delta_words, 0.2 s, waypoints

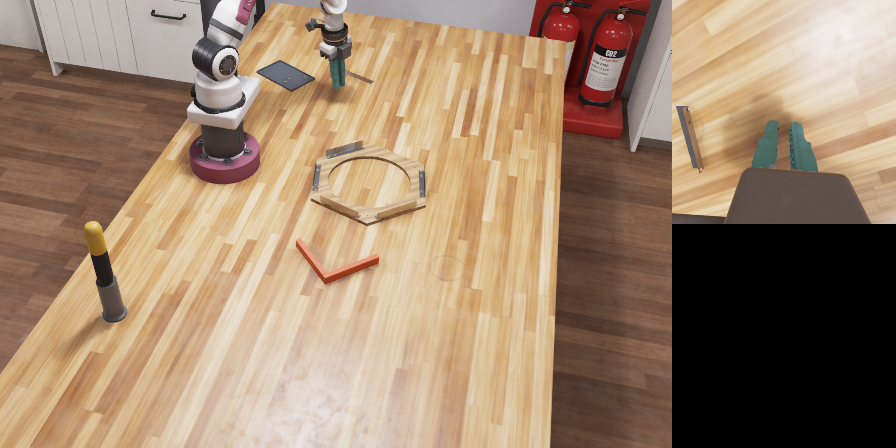R 30 1043 1750, 9 99 9, -71 13 -69, 11. Camera 1107, 1 66 75, 100 -2 0

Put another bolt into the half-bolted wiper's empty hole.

R left 26 down 7 away 52 tipaway 1 cw 1
